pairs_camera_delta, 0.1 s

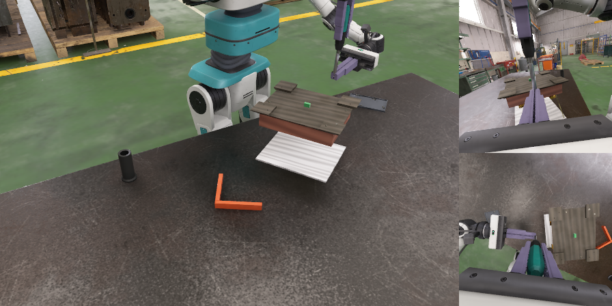R 347 -368 1251, 2 82 57, -69 42 -59, 27. L 354 -259 1340, -69 53 -50, -72 -41 56, 2. Base. Camera 802, 0 -81 -59

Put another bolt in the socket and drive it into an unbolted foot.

R: position x=+0 y=-1 z=-1 rotation rx=+0.1 ry=+0.0 rz=+0.0 grip=-27 | L: position x=+0 y=+1 z=+1 grip=+11 | base forward=+0 left=+0 turn_left=+0.0
